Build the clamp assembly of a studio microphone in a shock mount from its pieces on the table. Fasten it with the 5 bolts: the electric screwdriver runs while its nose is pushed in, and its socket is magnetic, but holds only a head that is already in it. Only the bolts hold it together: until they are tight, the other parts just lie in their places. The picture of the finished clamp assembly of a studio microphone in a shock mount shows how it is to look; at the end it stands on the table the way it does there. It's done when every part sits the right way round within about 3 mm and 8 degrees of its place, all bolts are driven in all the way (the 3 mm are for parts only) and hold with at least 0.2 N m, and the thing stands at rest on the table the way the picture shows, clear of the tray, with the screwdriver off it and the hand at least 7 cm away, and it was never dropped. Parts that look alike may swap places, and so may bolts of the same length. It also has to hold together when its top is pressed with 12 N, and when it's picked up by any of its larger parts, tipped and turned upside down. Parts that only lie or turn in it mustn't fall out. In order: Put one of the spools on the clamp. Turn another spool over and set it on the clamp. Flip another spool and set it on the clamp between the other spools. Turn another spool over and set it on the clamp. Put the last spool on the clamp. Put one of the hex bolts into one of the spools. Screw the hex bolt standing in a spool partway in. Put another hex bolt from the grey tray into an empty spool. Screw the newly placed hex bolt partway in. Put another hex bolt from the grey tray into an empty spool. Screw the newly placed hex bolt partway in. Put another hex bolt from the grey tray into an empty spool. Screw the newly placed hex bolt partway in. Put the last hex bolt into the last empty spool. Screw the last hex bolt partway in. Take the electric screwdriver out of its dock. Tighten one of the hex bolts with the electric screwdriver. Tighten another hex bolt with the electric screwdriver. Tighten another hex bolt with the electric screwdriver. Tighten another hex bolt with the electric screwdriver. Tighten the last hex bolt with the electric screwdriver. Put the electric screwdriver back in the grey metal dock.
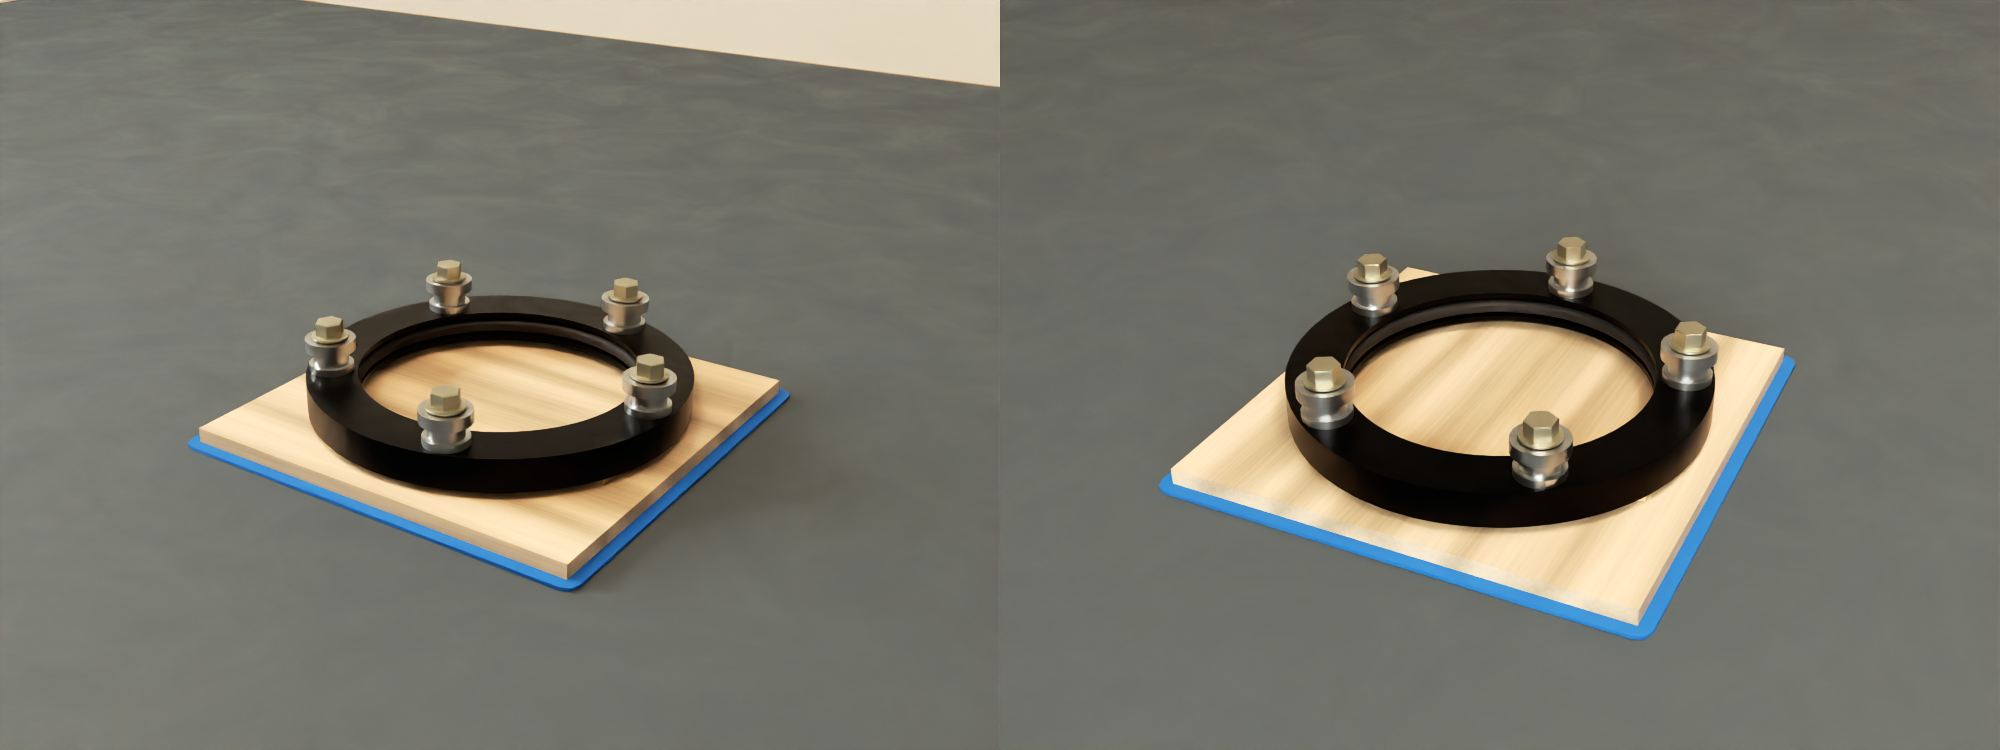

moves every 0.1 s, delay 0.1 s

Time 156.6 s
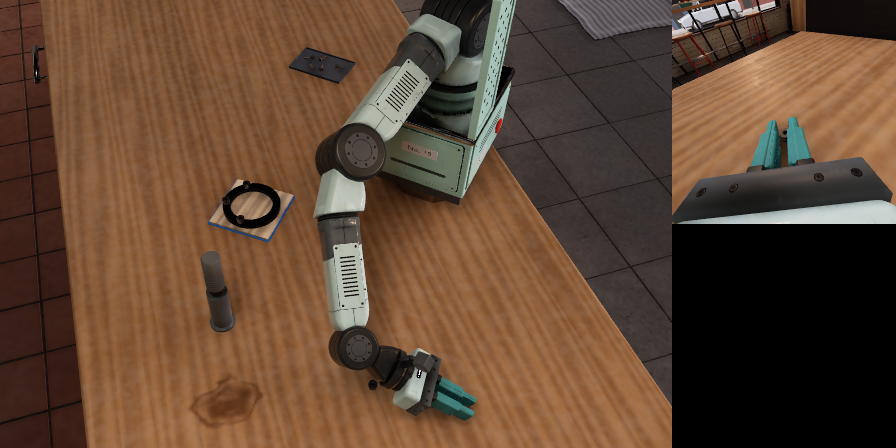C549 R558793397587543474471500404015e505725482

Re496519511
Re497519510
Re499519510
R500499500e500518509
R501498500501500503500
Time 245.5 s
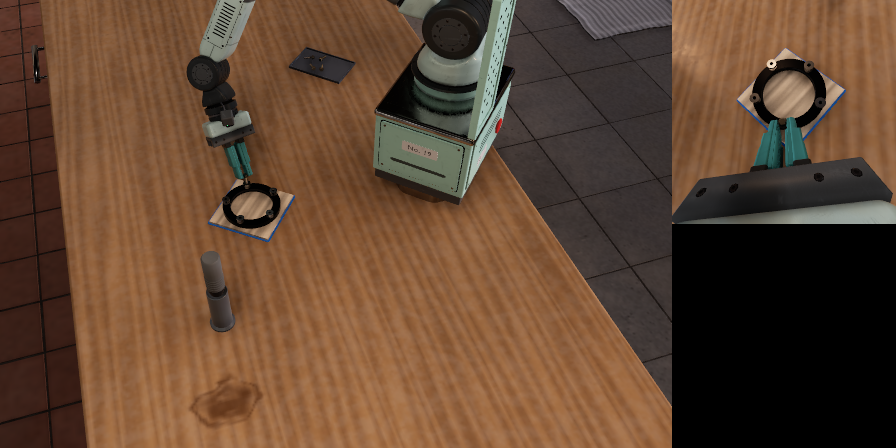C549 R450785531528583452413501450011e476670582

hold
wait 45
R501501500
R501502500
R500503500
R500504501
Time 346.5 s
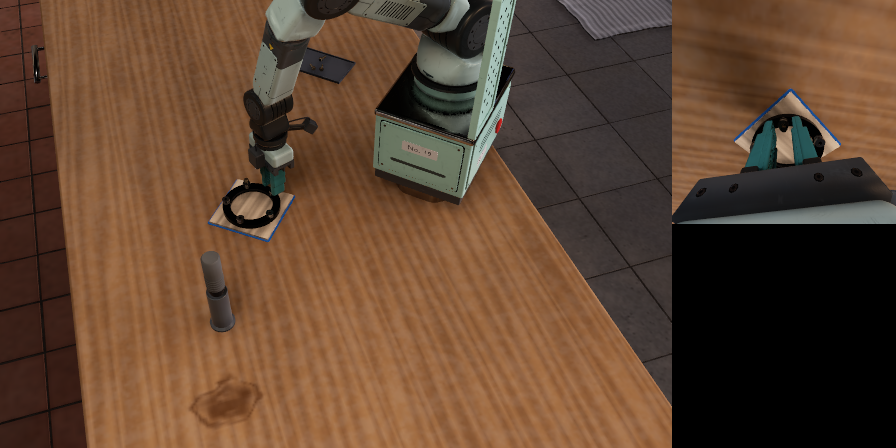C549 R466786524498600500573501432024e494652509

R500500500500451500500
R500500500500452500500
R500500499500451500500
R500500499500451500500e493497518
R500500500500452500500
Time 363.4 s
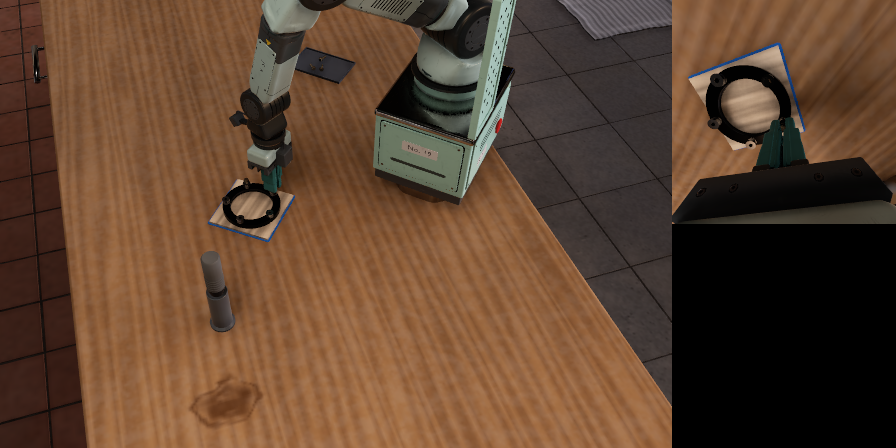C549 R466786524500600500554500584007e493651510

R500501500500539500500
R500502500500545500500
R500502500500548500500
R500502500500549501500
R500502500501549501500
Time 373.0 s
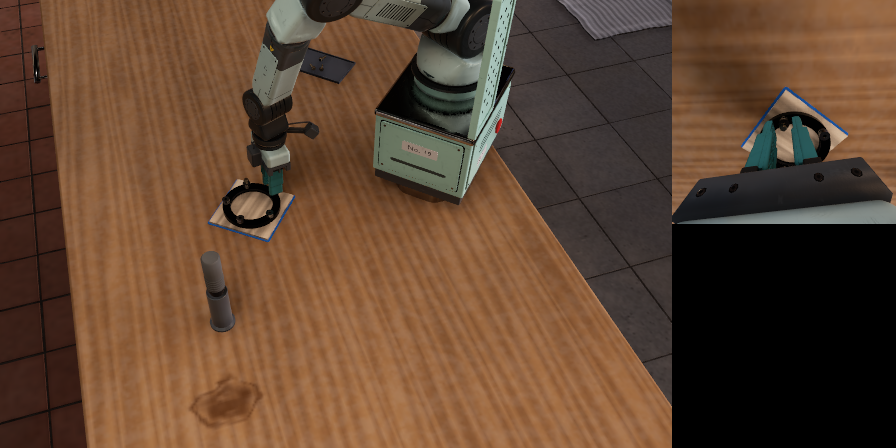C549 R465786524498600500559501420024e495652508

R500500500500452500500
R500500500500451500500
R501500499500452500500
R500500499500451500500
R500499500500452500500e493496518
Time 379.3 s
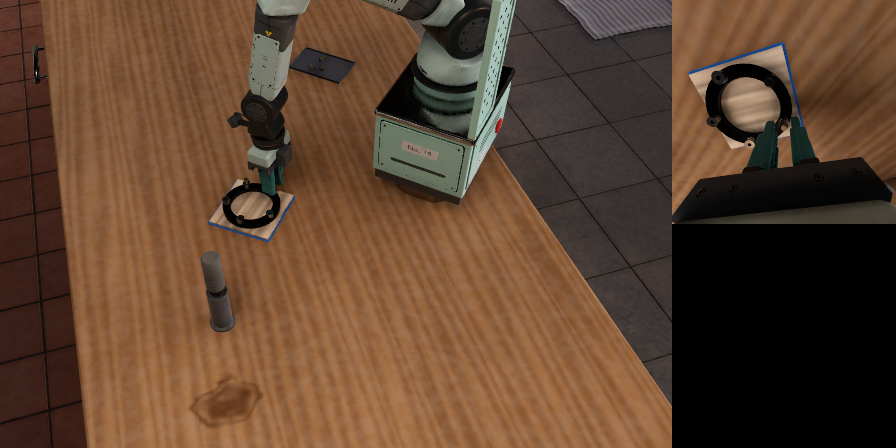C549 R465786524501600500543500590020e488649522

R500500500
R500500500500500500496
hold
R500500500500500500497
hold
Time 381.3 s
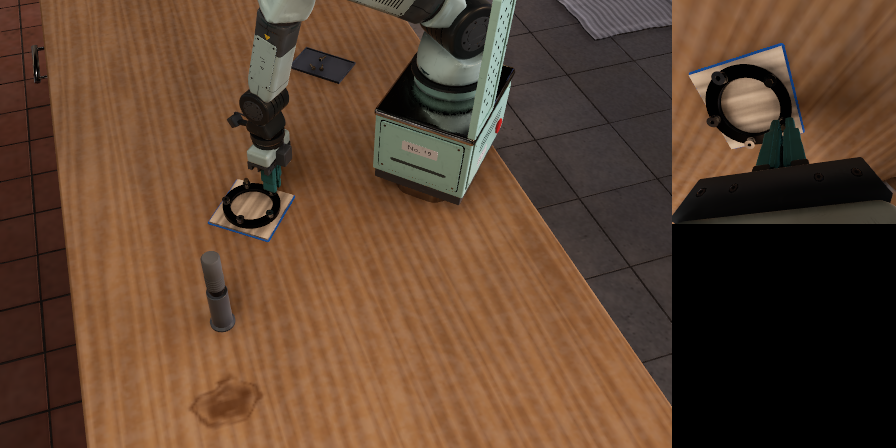C549 R465786524501600499543500590007e490650517

R502500500
hold
hold
hold
hold
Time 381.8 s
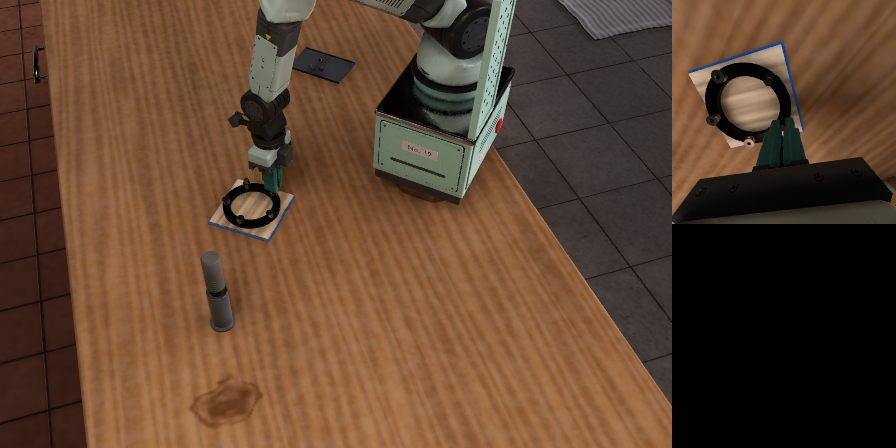C549 R466786524501600500543500590007e490649517

Re502501495
hold
hold
R500501499
hold
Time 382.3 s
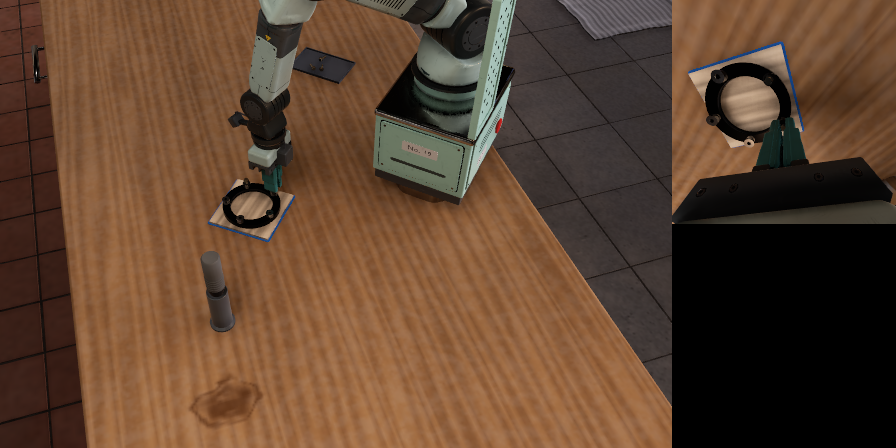C549 R466786524501600500544500590007e491650516

R500501500
R500500500
hold
R500500500
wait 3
R500500500500500500517
hold
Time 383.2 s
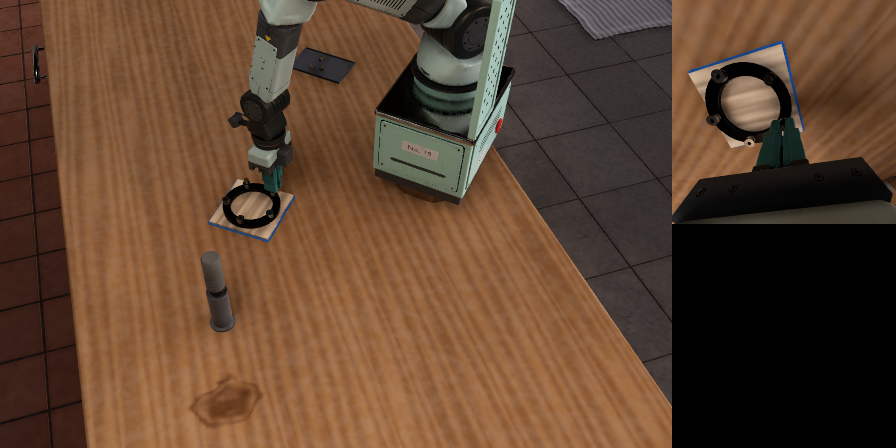C549 R466786524501600500543500590007e491650516

hold
hold
hold
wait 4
Re501501496
hold
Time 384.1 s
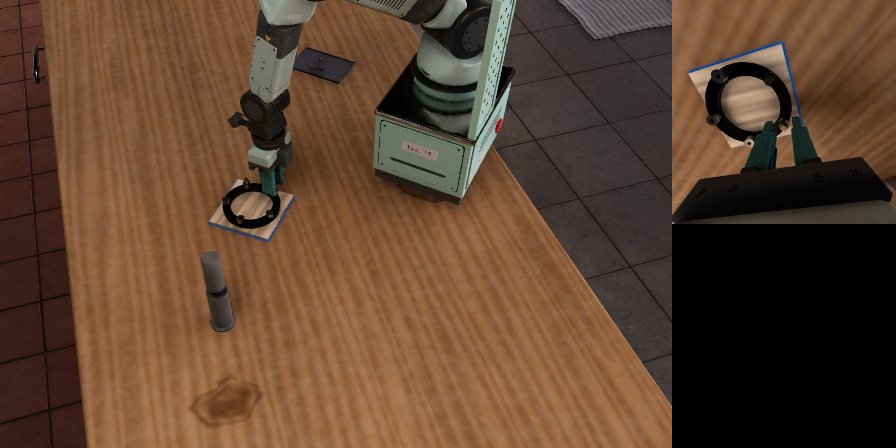C549 R466786524501600500543500590024e491650516

hold
hold
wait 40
R500500500501500499500
R500500500502500498496
hold
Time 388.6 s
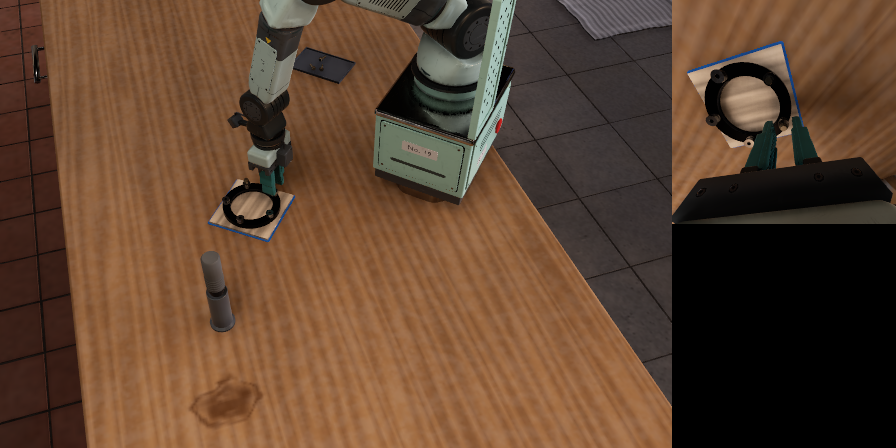C549 R466786524502600501543498590024e492651513

hold
R500500500500500500505
R500500500500500500505
R500500500500500500505
R500500500500500500505
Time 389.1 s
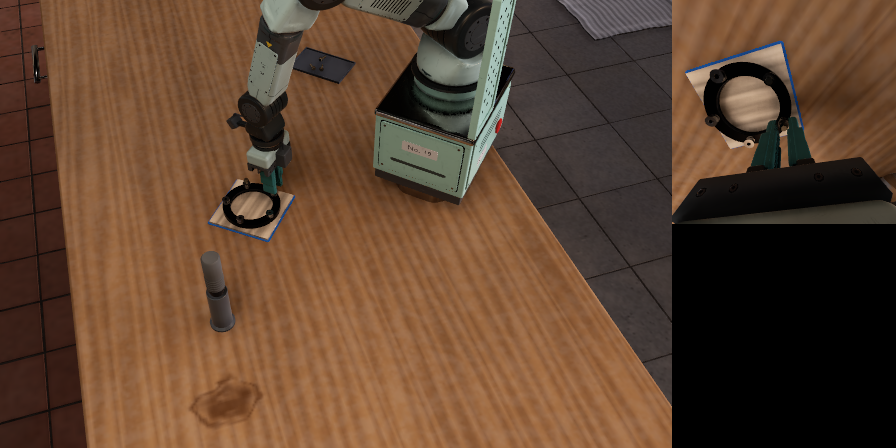C549 R466786524502600501543498590014e492651512

R500500500500500500505
R500500500500500500505
R500500500500500500505
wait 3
R499500500499500501500
R499500501498500502500
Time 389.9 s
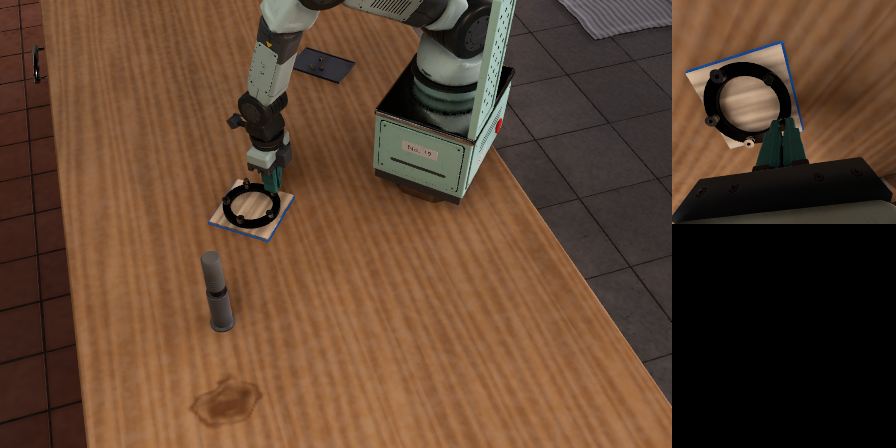C549 R466786524502600501543498590008e492651512

hold
hold
hold
hold
Re504503488
hold
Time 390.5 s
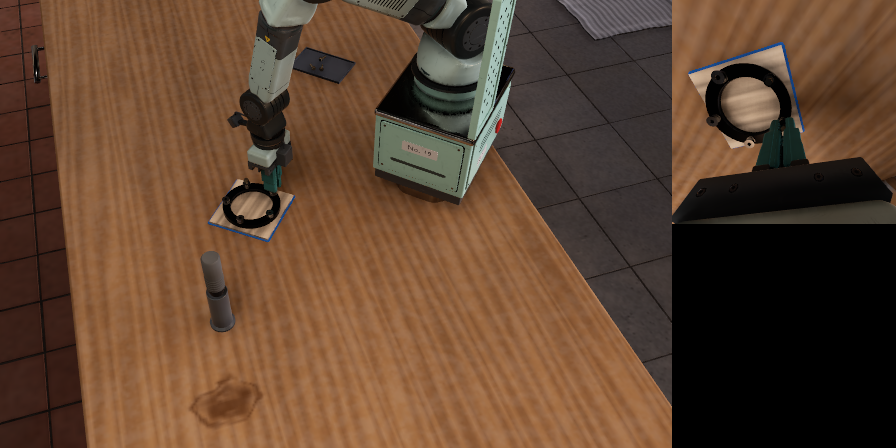C549 R466786524501600499544500590008e492651514

hold
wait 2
R500501500
R500502500500504500500
R500502500500513500500
R500502500500523500500
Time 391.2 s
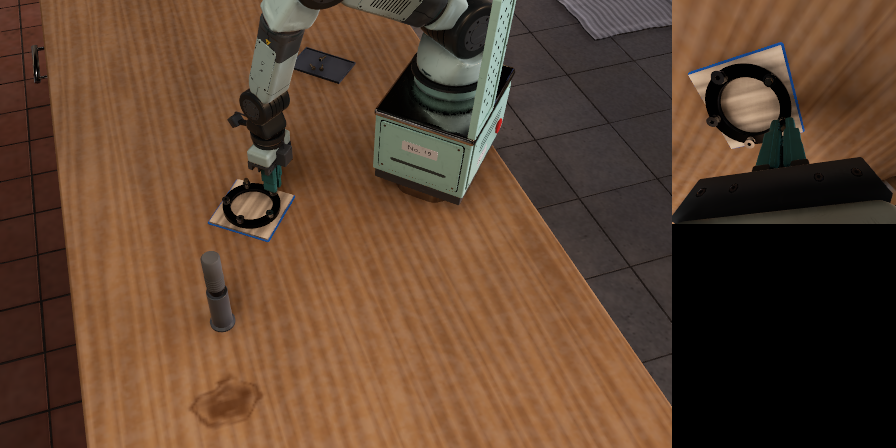C549 R466786524501600499550500587008e492651512

R500502500500534501500
R500502500500541501500
R500502500500547500500
R500501499500549500500
R500501499500549500500
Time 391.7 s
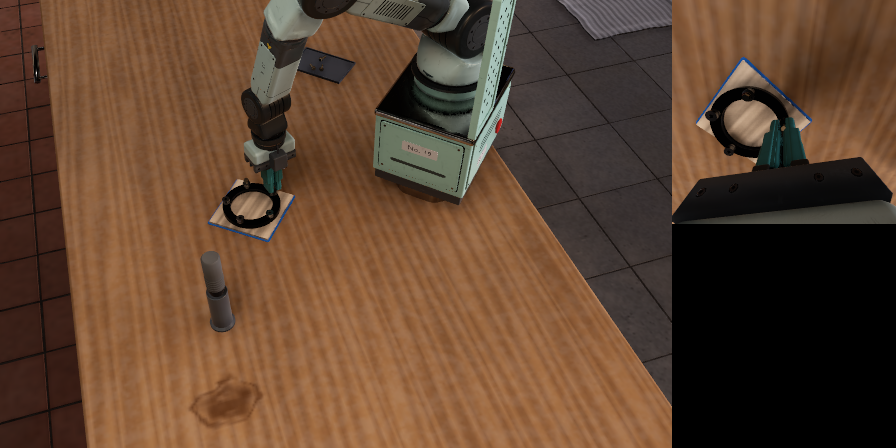C549 R465786524499600499595501530008e495654505

R500502499500548501500
R500502499500550501500
R500501500500550501500
R500501500499550501500
R499502500499549501500
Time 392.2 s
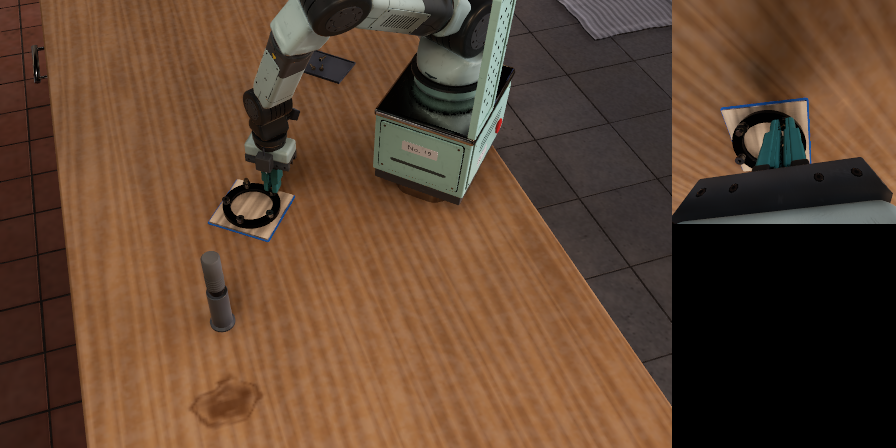C549 R466786524498600501584502446008e498656499

R499501500500550500500
R499501500500550500500
R499501500500550501500
R499501500500550502500
R499501500500550501500
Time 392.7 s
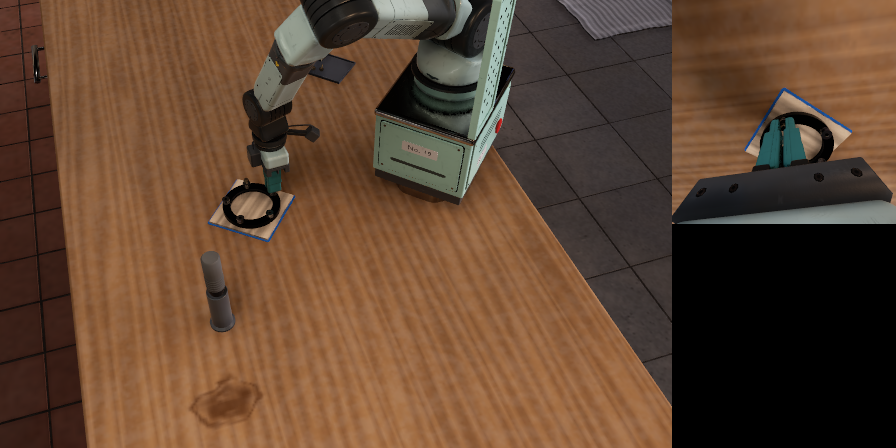C549 R466786524498600502511502401008e501659494

R499501501500547501500
R499501501500543501500
R499501501501535501500
R499501501501527501500
R499501501501515500500
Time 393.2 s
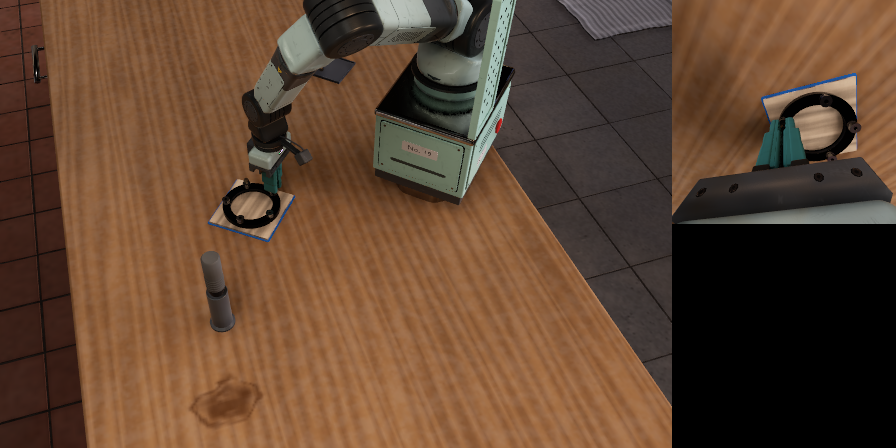C549 R466786524499600503449502414008e502661491

R500501501500506500500
hold
hold
Re496496507
hold
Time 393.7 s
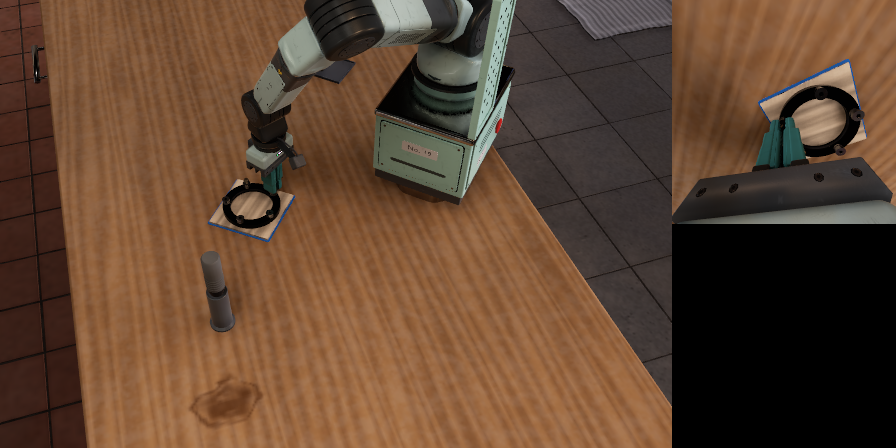C549 R466786524499600503441502419008e502661492

R500501501500500500490
R500500501
hold
R500499501501499500500
hold
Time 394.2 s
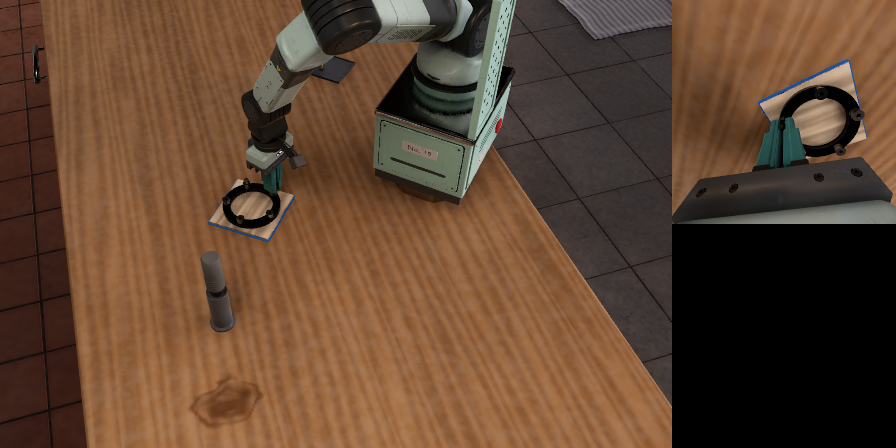C549 R466786524499600503441502419007e501660493

hold
hold
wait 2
Re499497504
hold
hold
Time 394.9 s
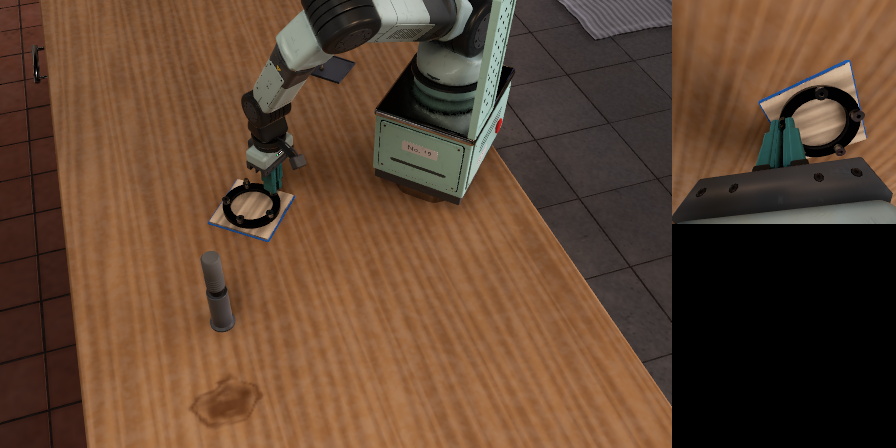C549 R466786524499600503442502419007e501659494

hold
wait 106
R500499500
hold
hold
hold
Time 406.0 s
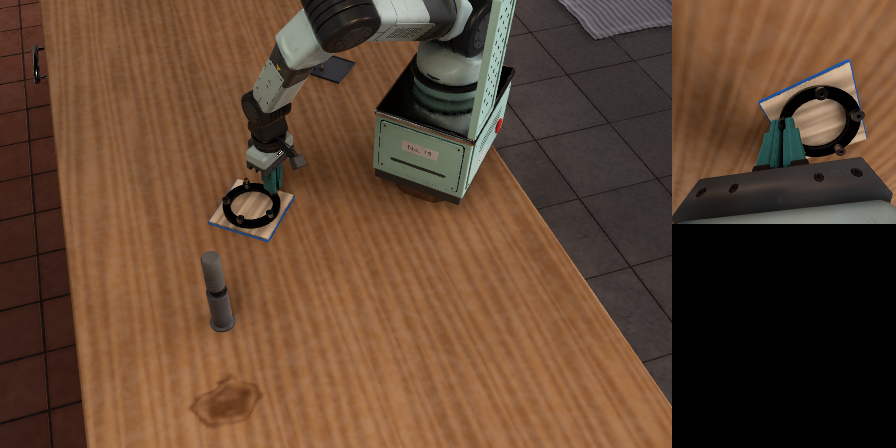C549 R466786524499600503442502419007e501659494

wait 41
R500499500500500500514
R500499500500500500510
hold
hold
hold
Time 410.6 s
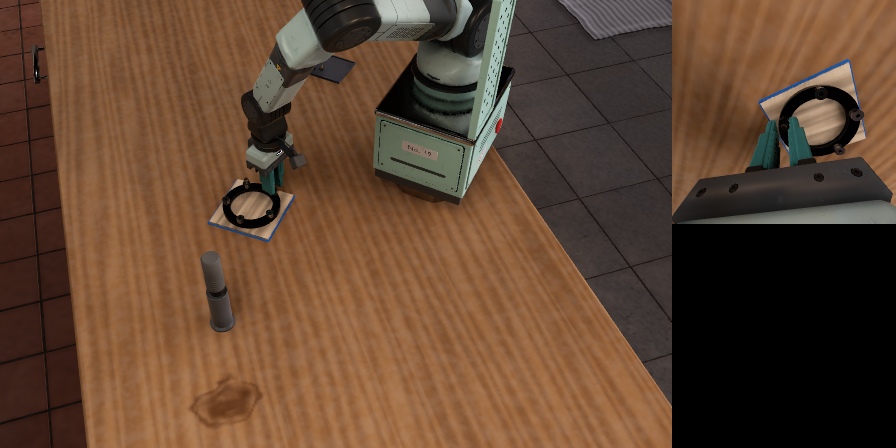C549 R466786524499600503442502419017e501659494

R500495500
R500489501500501500511
R501486505501502501500
R502488511502505502500
R504492523503508504500
R506495534504511505500
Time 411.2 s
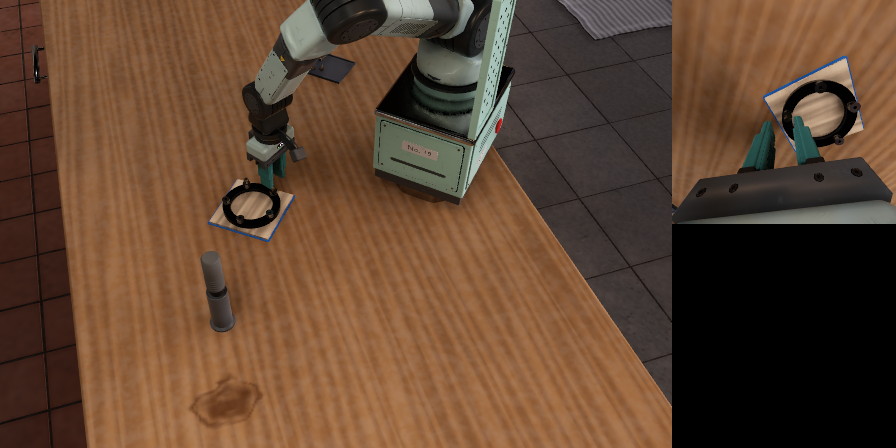C549 R466781527497600505438502422028e503654495

R508498546505515506500
R509500551506517506500
R511500557508518506500
R512500558509518506500e487513504
R512499557509518506500
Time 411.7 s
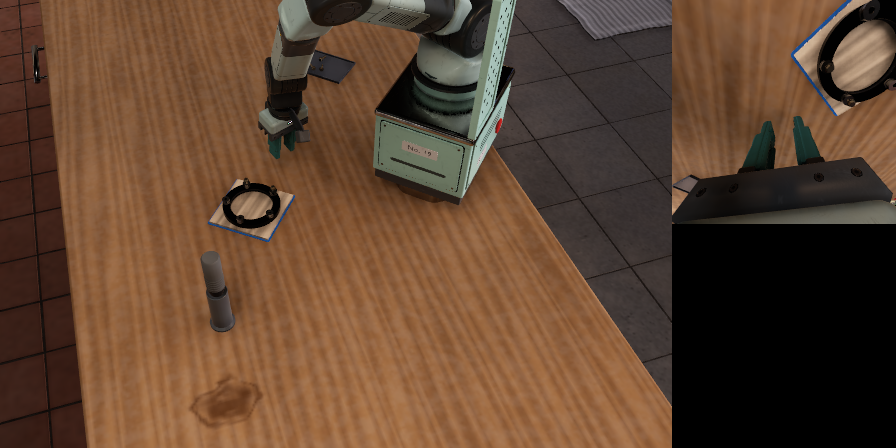C549 R471780553490598518418502443028e496655503

R511498555509518505500e486521500
R511498557510519504500
R512499557510519504500e481526506
R512500555510518503500
R512500556510518503500e478524516
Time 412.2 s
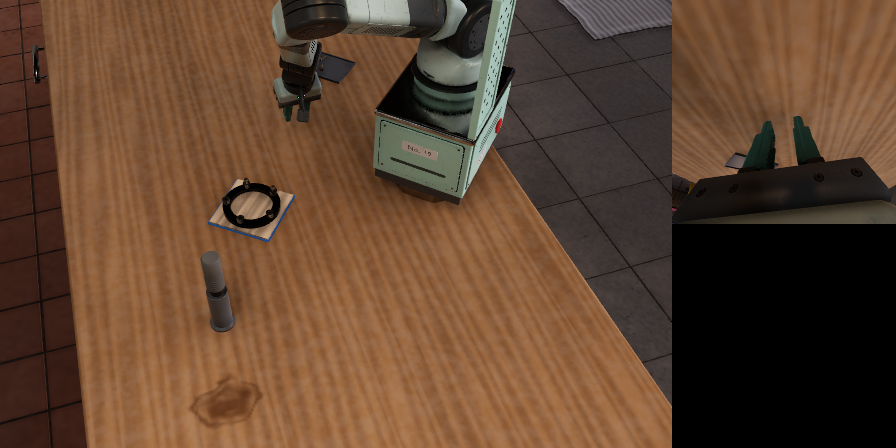C549 R477779582491593537404501473028e487666506

R510500557510519502500
R509499556510518501500e477506539
R510498557511519500500e478499549
R512499554511518500500
R512499554510518499500
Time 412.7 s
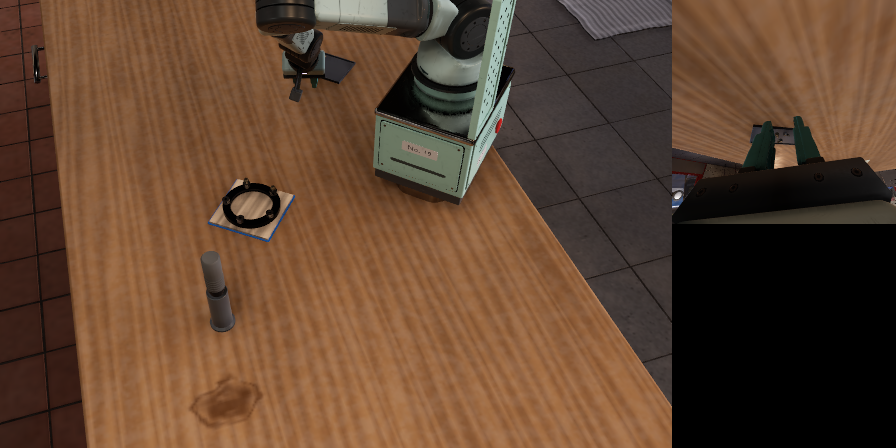C549 R483779614506583555400501510028e475670526

R512499555510518498500
R510498555510518498500
R510499552510518498500e495501557
R509503547509517497500
R507511540507514497500
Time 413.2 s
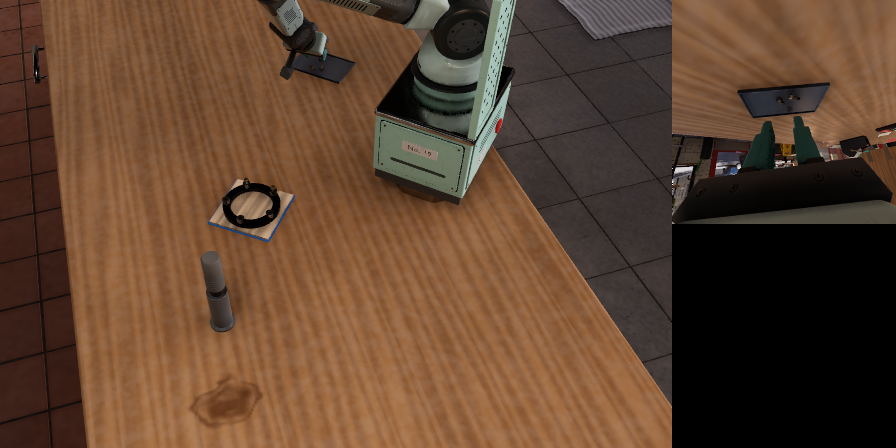C549 R488779639527573563408500538028e471670557

R505516531506512497500
R504518519505509497500
R502517510504506498500
R501514503502503499500
R500509500
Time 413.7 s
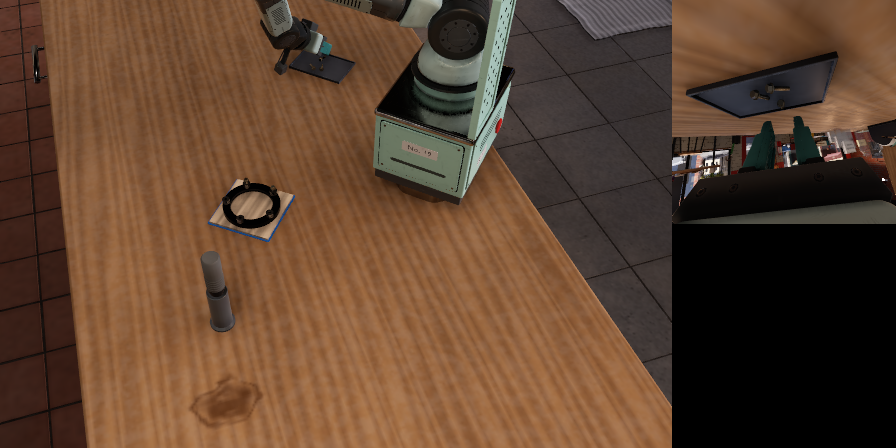C549 R491787651541566563416501554028e469681569

hold
hold
hold
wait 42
R500500500500500500489
R500503500500500501500
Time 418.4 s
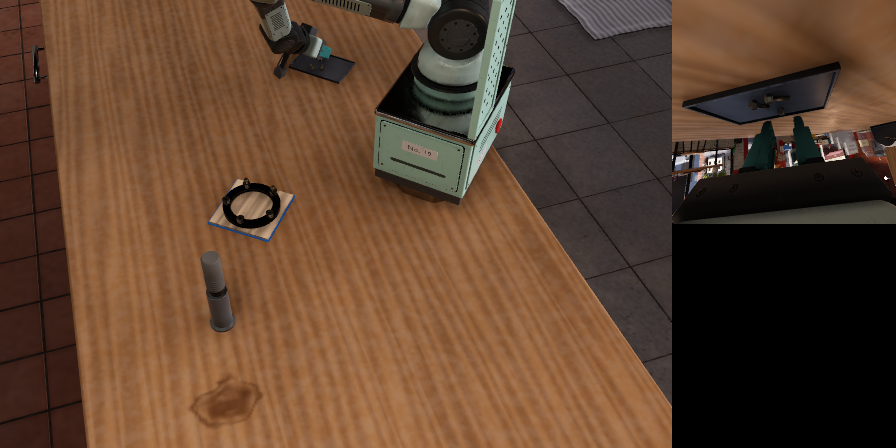C549 R491788650542566563416501554028e469681569

R500507501499499502500
R501509501
R500507501
R500505500
R500503500500500500483
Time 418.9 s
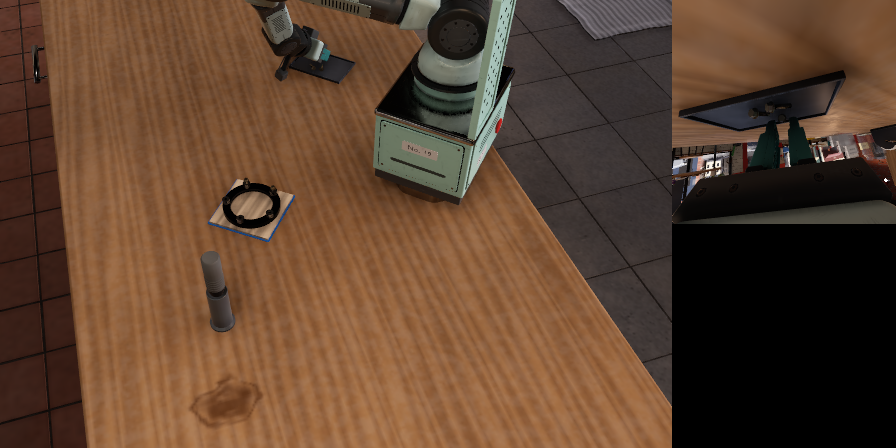C549 R491791651540567563416500554017e469684569

hold
hold
hold
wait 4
Re496510486
hold
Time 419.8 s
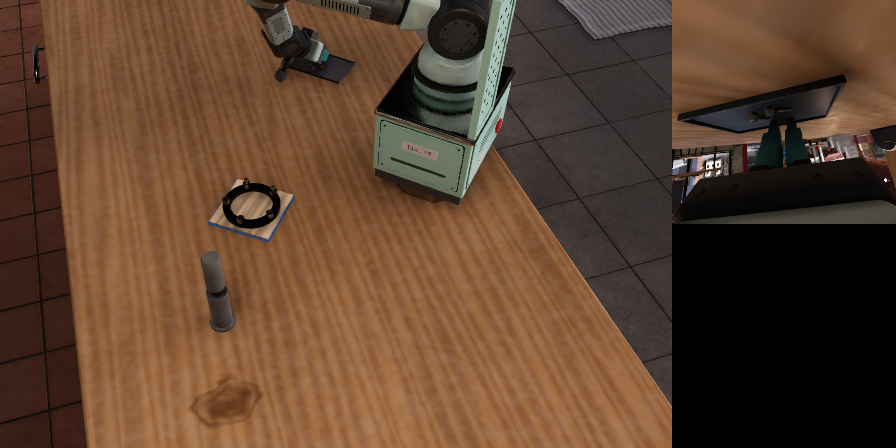C549 R491792651540567563416500554011e468686567

hold
R500501500
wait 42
R500500500
R500494500
R499487499499499501500
R497478496496495502500
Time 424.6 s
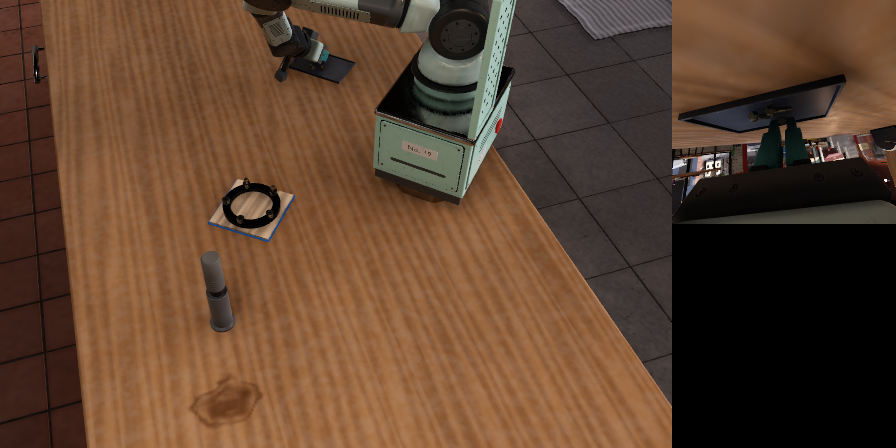C549 R491789651539567563415500553011e468685565

R493472491493491504500
R486470481490488505500
R478471471488486505500
R472478463486484505500
R469485458486483505500
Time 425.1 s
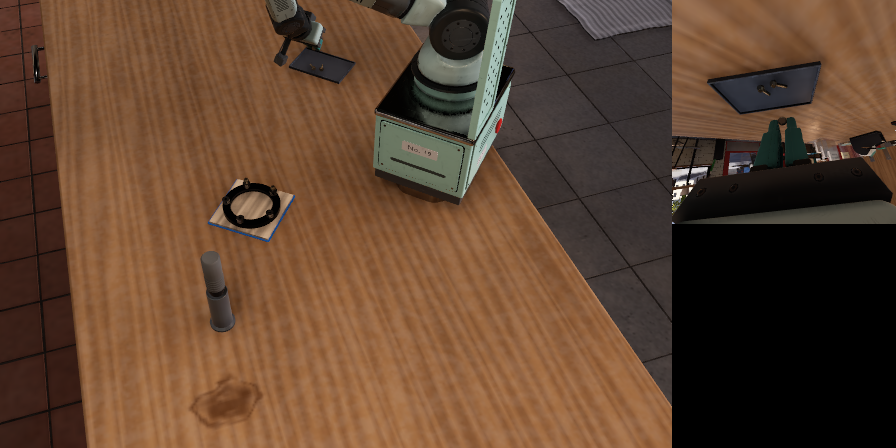C549 R484776641522579557407500536011e476660561

R468493456485484504500
R467497453485484502500
R469499452485484502500e523473522
R470500450484483501500
R473501450484484500500
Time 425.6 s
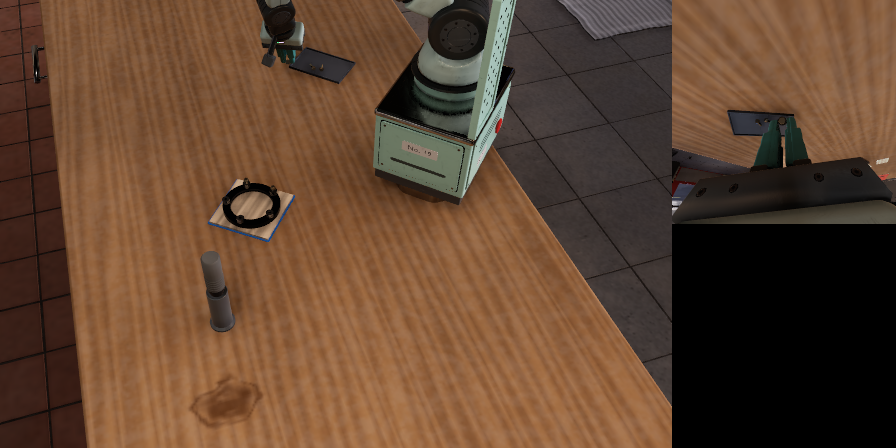C549 R467773617503592538400501507011e487644569

R473503449485484500500
R474504447484483499500
R476502448484483498500
R478501448484483496500
R480502446485483496500e500514527
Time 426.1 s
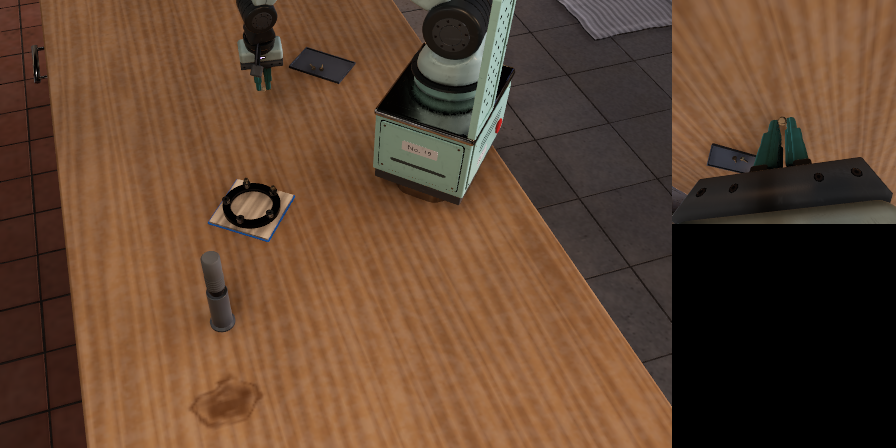C549 R454774590498599512403501476011e492643582

R482503446486484495500
R482503445485484494500
R484503444486484493500
R486503442486483492500e483531507
R488502440487483491500
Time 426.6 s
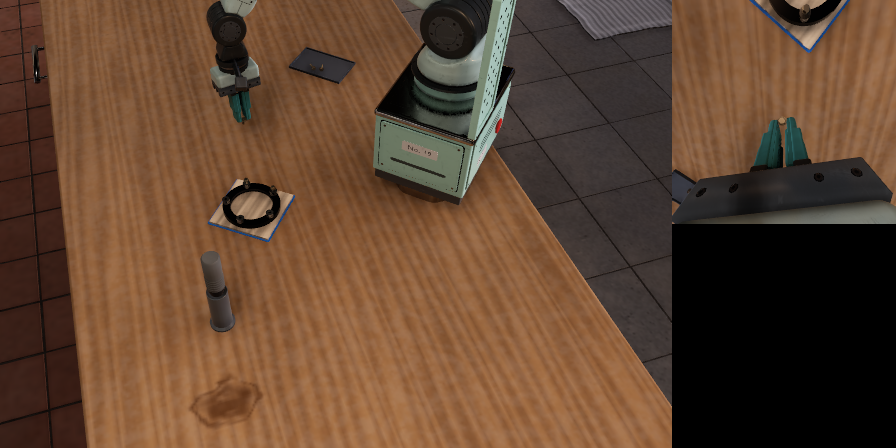C549 R445775562509599488414501448011e486656589

R490502443488484491500
R491502444489484491500e477536488
R492502445489484490500
R494503449491485490500
R496505455492487491500
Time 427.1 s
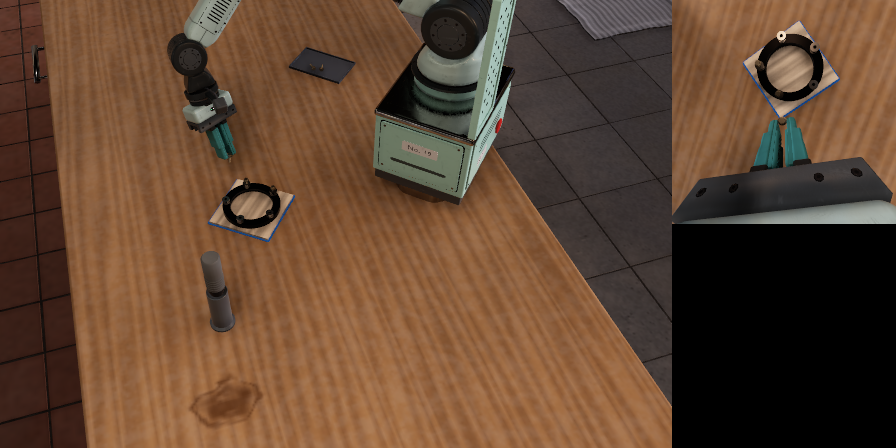C549 R440776532532591473434501425011e474674581

R498509466494490493500
R499514476495492494500
R499515487497495496500
R500514495
R500509500
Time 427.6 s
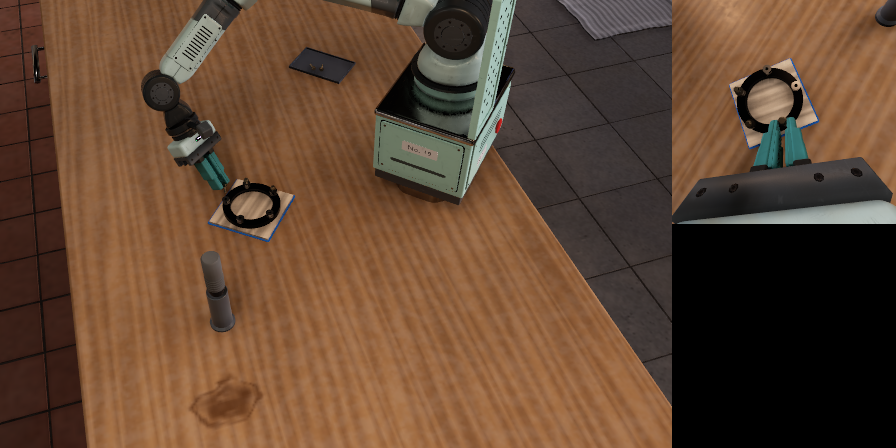C549 R439782519546584472446501416011e469687573

hold
hold
hold
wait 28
R499501499499499500500
R499501498498499500500
